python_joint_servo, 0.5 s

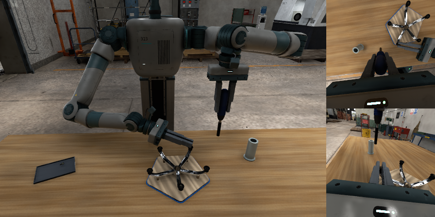R joints 35 27 -68 110 -131 22 -7, 526 139 82, 30 92 -25, 95 -31 0, 8. L joints 90 50 -79 118 -86 99 -112, 529 254 246, 0 0 -100, 0 -100 0, 31. Torso joints 690. Camera 1173 22 586, -89 1 -46, 2 100 -1
right.servo_j([0.612, 0.474, -1.179, 1.918, -2.278, 0.386, -0.122])
right.gripper.move(0.008)
left.servo_j([1.563, 0.876, -1.380, 2.054, -1.495, 1.734, -1.957])
left.gripper.move(0.031)
torso.move(0.690)

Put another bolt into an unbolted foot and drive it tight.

right.servo_j([0.609, 0.474, -1.180, 1.916, -2.278, 0.384, -0.125])
right.gripper.move(0.019)
left.servo_j([1.564, 0.876, -1.380, 2.054, -1.493, 1.735, -1.957])
left.gripper.move(0.015)
